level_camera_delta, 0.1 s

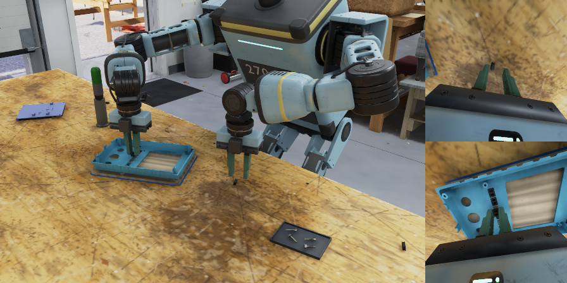R -239 557 1097, -1 100 0, 97 1 -25, 12. L 65 560 967, 0 100 0, 93 0 -36, 30. Base. Camera 597, 0 44 90, 100 1 0

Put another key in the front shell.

R501504501500500500488 L500500500500500500500
